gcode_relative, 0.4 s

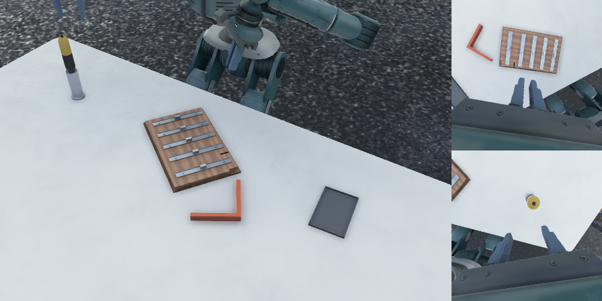R 417 -324 1045, 0 0 -100, 51 -86 0, 60. L 384 250 1043, 24 -19 -95, -64 -77 -1, 12. Base. Camera 1267 786 1692, -62 -39 -68, -54 84 1

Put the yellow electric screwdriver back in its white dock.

T1 G91 G1 X-11.0 Y-0.3 Z-0.7
